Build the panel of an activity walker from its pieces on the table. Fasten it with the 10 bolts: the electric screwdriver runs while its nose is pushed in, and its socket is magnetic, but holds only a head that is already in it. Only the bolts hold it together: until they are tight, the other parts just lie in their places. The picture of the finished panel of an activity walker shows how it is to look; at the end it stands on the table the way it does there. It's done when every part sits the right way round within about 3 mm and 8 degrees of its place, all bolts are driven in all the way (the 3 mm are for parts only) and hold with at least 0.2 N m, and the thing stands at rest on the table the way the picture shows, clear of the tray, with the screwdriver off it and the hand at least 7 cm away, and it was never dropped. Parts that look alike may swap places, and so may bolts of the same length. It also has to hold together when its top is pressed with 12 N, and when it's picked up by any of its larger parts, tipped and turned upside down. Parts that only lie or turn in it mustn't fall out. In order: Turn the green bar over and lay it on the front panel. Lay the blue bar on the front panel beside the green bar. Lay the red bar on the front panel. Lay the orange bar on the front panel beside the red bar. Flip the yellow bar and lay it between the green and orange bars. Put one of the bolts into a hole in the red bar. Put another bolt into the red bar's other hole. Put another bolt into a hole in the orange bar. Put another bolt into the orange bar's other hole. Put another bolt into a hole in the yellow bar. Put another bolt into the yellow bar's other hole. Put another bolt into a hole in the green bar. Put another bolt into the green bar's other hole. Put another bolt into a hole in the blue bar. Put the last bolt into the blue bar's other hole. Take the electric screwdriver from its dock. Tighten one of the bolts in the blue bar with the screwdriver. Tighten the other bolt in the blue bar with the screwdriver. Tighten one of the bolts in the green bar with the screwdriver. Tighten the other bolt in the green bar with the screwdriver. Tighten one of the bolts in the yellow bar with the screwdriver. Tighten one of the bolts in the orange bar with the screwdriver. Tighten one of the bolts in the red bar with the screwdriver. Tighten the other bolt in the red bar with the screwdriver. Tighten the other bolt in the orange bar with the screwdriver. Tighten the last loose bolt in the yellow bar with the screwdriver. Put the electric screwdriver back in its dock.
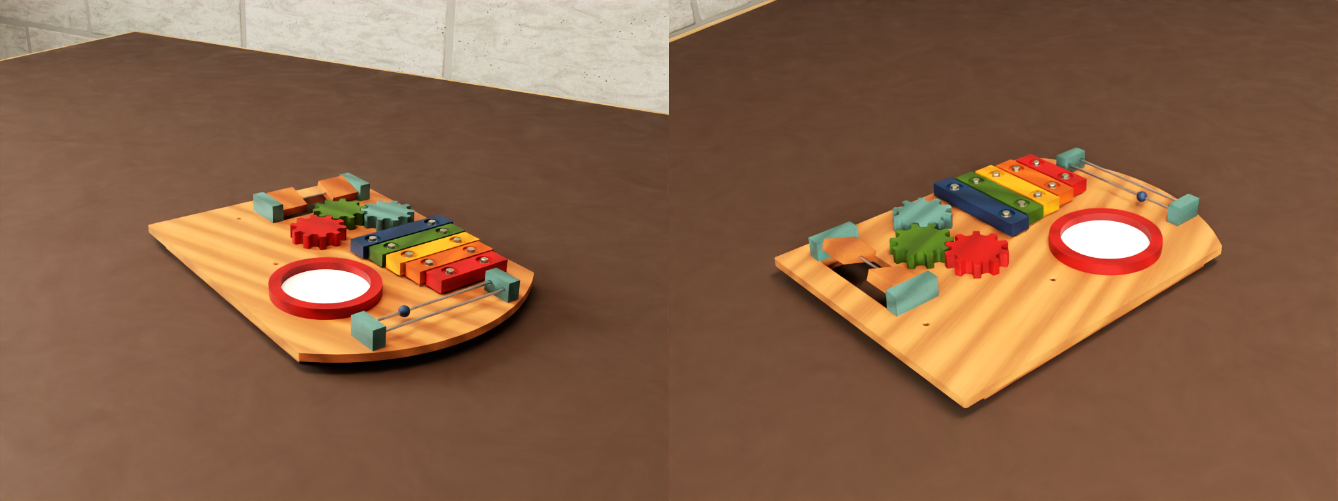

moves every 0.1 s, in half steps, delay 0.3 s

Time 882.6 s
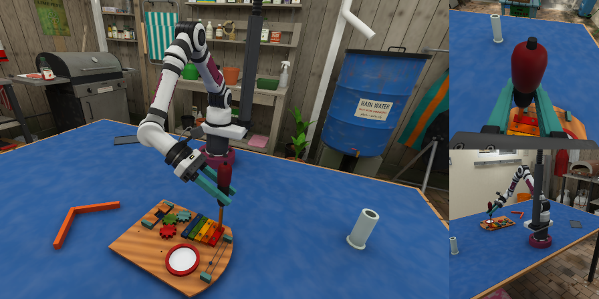C527 R510584345581551472467500405029

R500504500
hold
hold
hold
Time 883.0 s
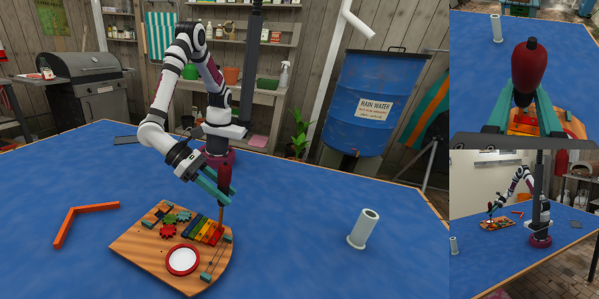C527 R510584345581551472467500405029

R500504500
hold
hold
R500504500
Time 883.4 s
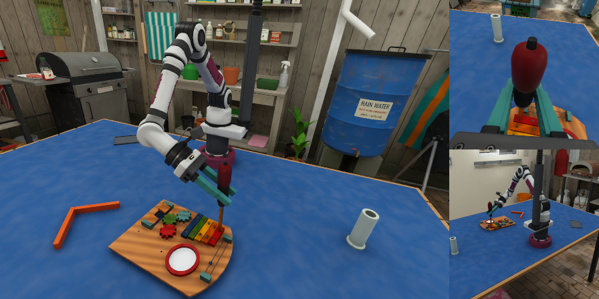C527 R510585345581551472468500405029

hold
hold
hold
hold
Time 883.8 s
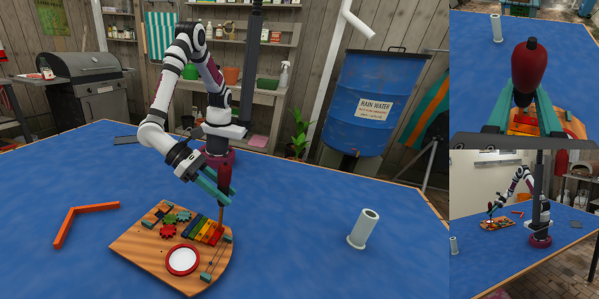C527 R510585345581551472467500405029

hold
hold
hold
hold
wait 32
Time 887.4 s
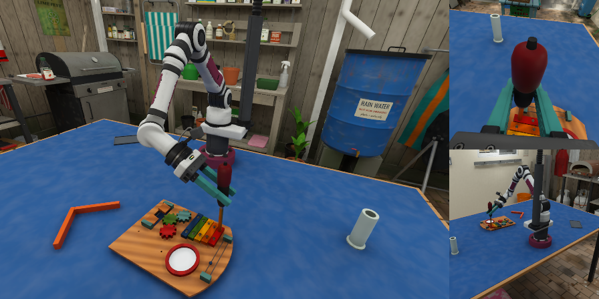C527 R510585345581551472467500405029

hold
hold
hold
hold
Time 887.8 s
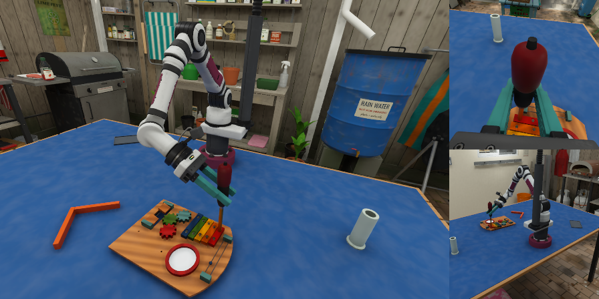C527 R510585345581551472467500405029

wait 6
R500502500
R500500498502500500500
R499500494506500499500
R496500486512500498500
R493502477519500493500
R490504471525502491500
R489506467527502490500
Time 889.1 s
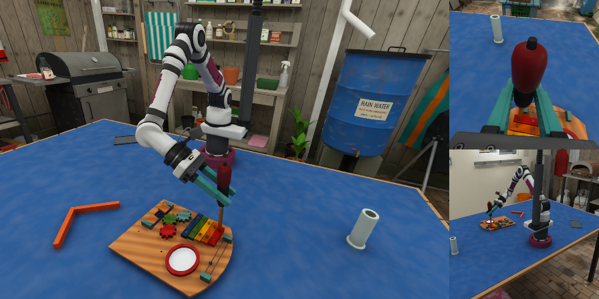C527 R510584344582552474468504405029

R489506465527502490500
R489508465525504491500
R492508469521504493500
R495506476513502494500
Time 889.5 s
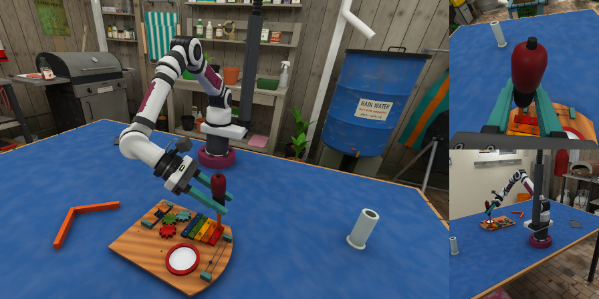C527 R508585338585550487470526408029

R496502484506502497500
R499496490502502498500
R499490496498502500500
R500482502490504503500
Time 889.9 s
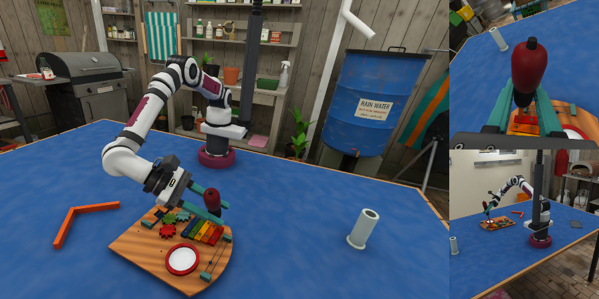C527 R506587332588547494471542414029

R501476508485506506500
R502474514475510509500
R502476518467512513500
R500482516462514517500
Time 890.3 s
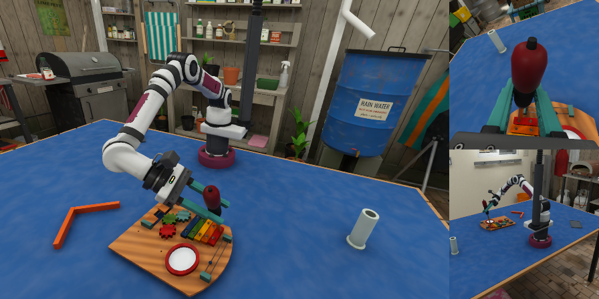C527 R506584332587548489468538413029

R500490512464514517500
R499498510473510512500
R499502506487504506500
R501500504496502503500
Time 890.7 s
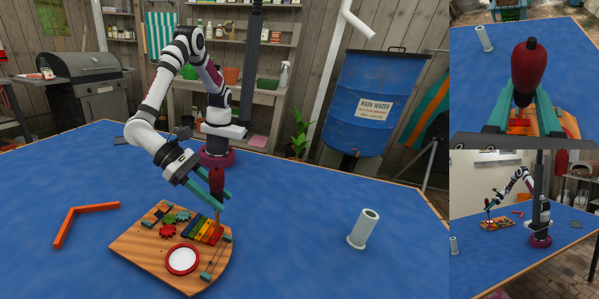C527 R506580335579551467456511411029

hold
R500500500
hold
hold
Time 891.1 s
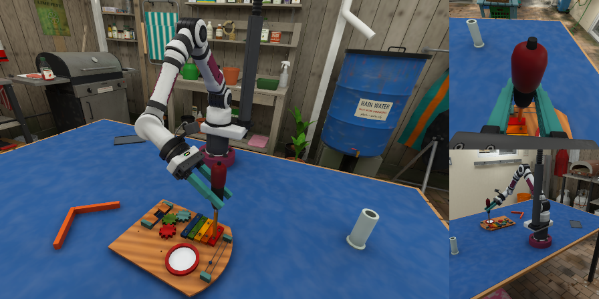C527 R506580336575551459452501412029

R500498500
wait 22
R498500500
R496502503498498500500
R496502503
R498502502
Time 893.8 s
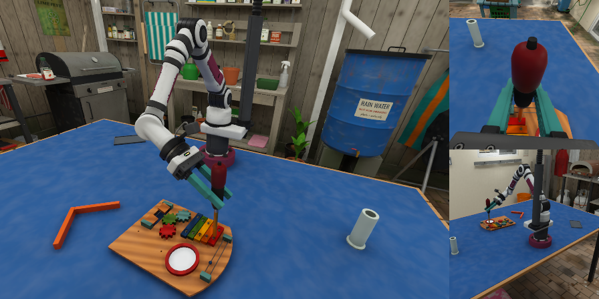C527 R506580336576551460452501412029

hold
R500502500
hold
R500502500
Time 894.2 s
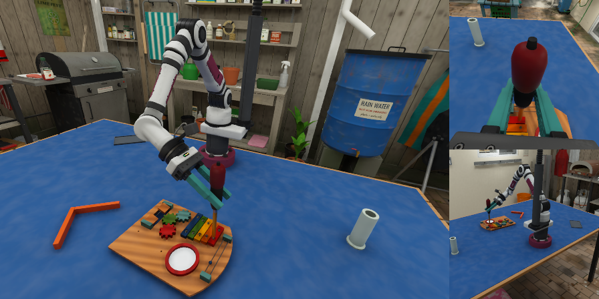C527 R506581337576551460453500412029

R500502500
hold
R500502500
hold
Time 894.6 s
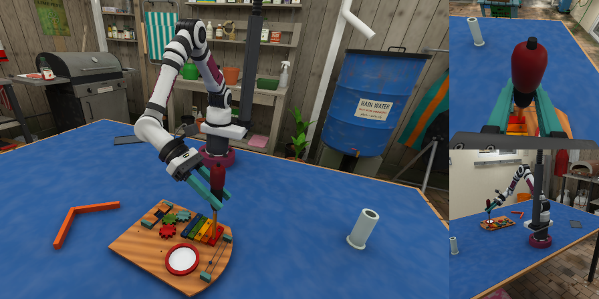C527 R506581337576551460453500412029

hold
R500502500
hold
hold
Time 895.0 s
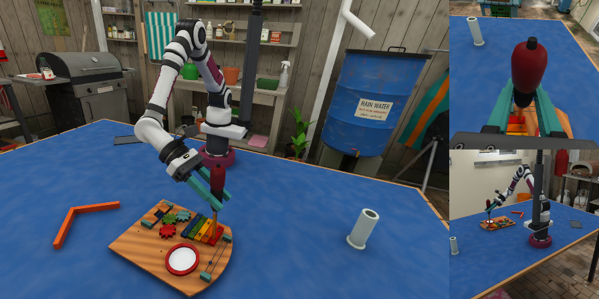C527 R506582337576551460453500412029

hold
hold
hold
hold
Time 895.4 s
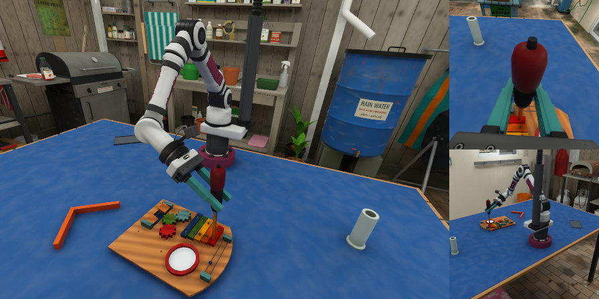C527 R506582337576551460453500412029

R498502500
hold
R498504500
hold
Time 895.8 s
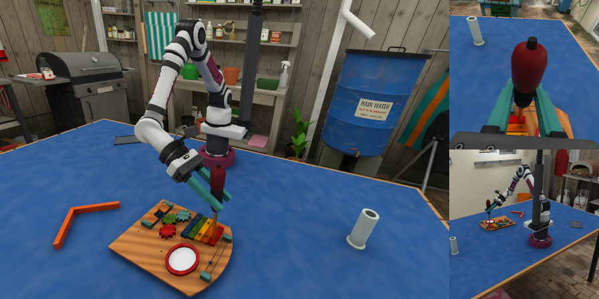C527 R506582337576551460453500412029

R500504500500500502500
hold
hold
R498504502
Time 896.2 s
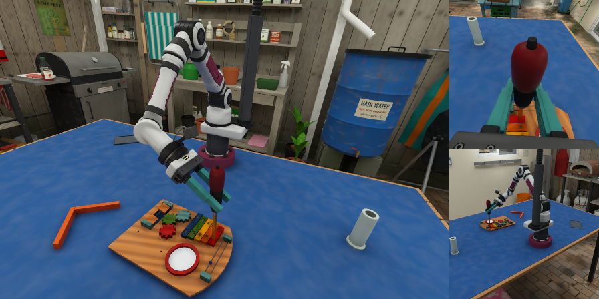C527 R506583337576551460453501412029

hold
R500506500
hold
hold
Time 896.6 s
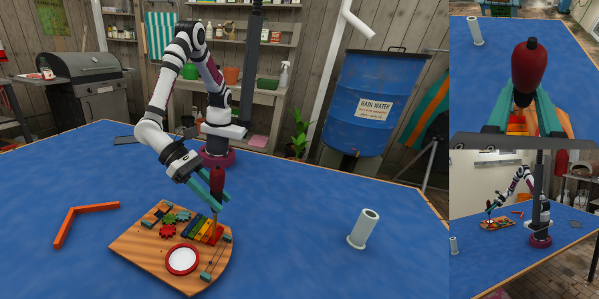C527 R506583337576551460453500412029

hold
hold
hold
R498506500
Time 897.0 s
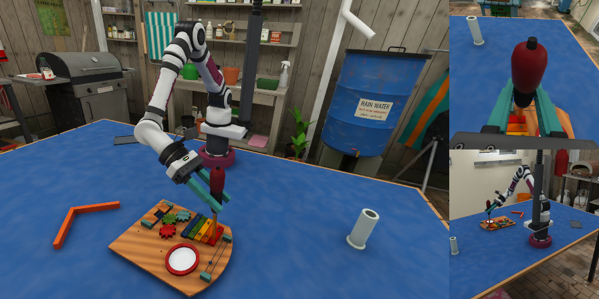C527 R506583337576551460453501412029

hold
hold
R500504502
hold
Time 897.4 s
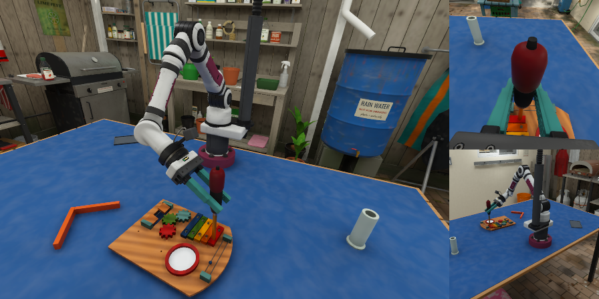C527 R506583337576551460453501412029

hold
R500506500
hold
hold
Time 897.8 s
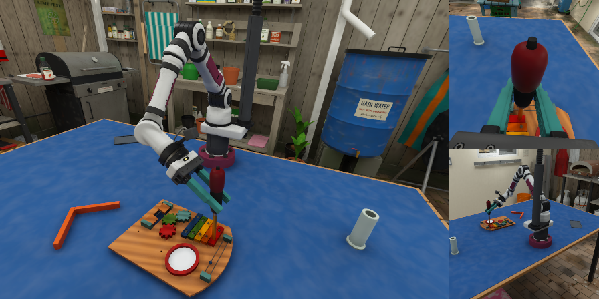C527 R506583337576551460453500412029

hold
hold
hold
hold
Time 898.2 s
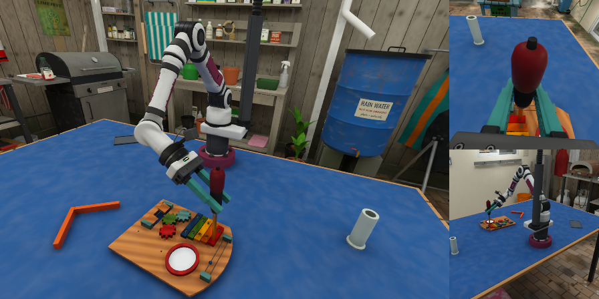C527 R506584337576551460453500412029

hold
hold
hold
hold
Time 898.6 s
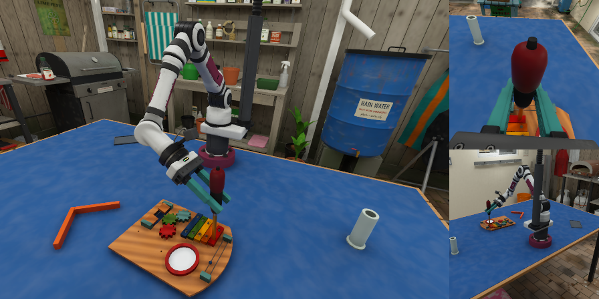C527 R506584337576551460453500412029

hold
R498506500
hold
R500504500
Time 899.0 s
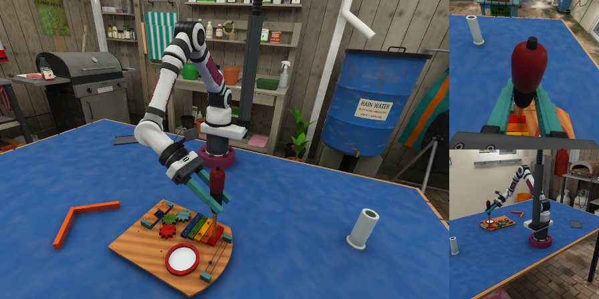C527 R506584337576551460453500412029

hold
hold
hold
hold
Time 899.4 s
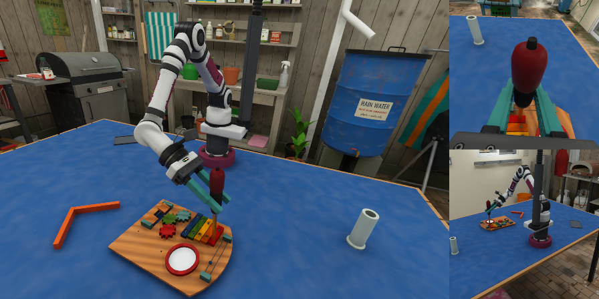C527 R506584337576551460453501412029

R498506500
hold
R500504500
hold
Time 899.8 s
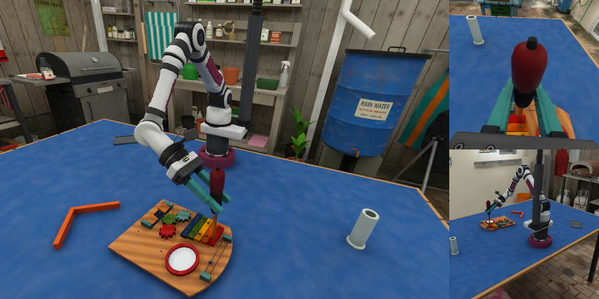C527 R506584337576551460453501412029

hold
R498506502
hold
hold
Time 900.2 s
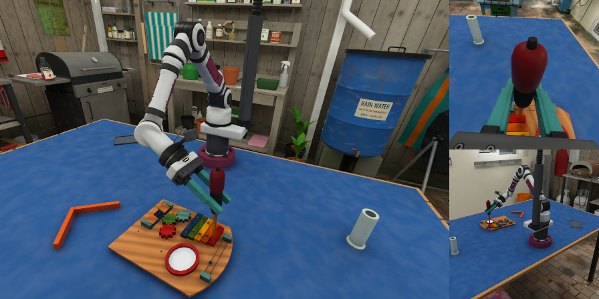C527 R506584337576551460453501412029

R500504500
R500506500
hold
hold
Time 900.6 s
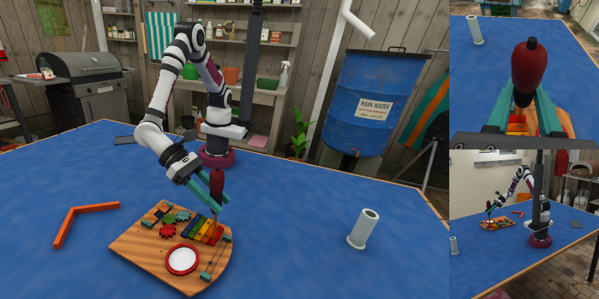C527 R506584337576551460453500412029

hold
hold
hold
R500506500
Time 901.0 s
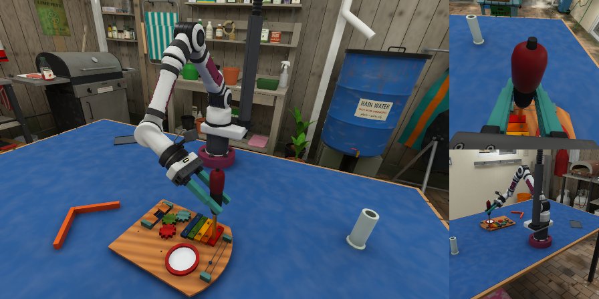C527 R506584337576551460453500412029

hold
hold
hold
R498506500
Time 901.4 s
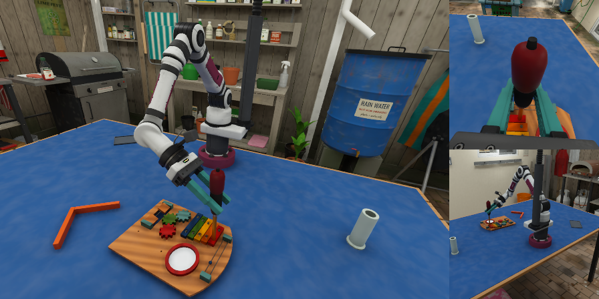C527 R506585337576551460454501411029

hold
hold
R500506500
hold
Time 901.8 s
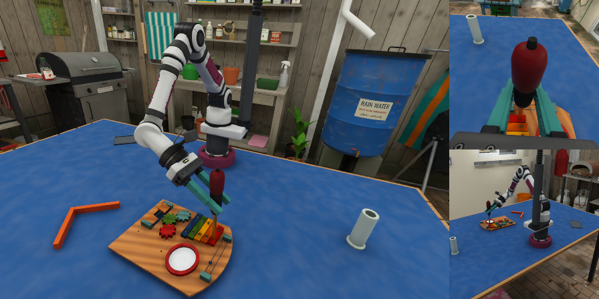C527 R506585337576551460453501412029

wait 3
R500508500
hold
hold
R500504502
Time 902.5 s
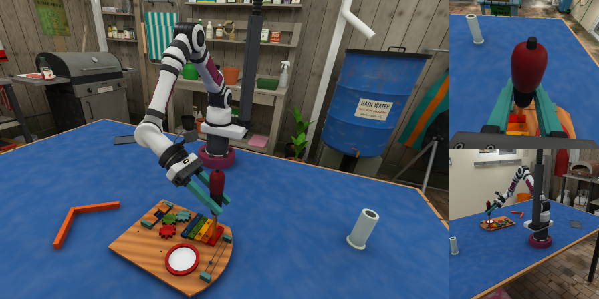C527 R506585337576551460453501412029

hold
R498506500
hold
hold
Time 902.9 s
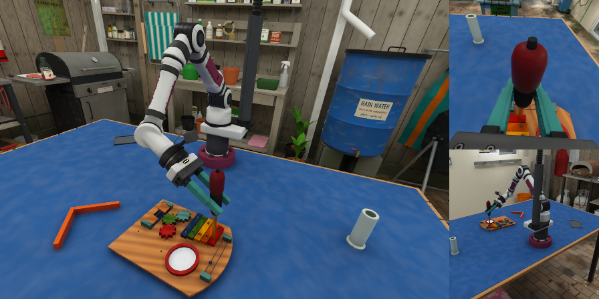C527 R506585337576551460453500412029

hold
hold
hold
hold
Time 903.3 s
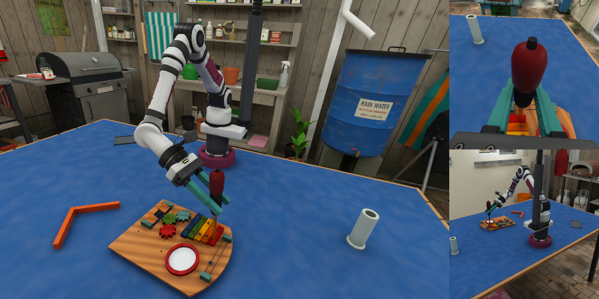C527 R506585337576551460453501412029

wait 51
R500504500
R500502502
R501500506496500503500
R504500512491500505500
R509502519485500510500
R513504524480500513500
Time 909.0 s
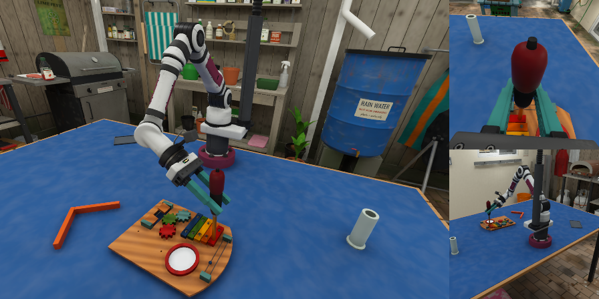C527 R506585337576551460453500412029

R516506528476498515500
R516508532476498515500
R516510532478498515500
R514510530482496513500
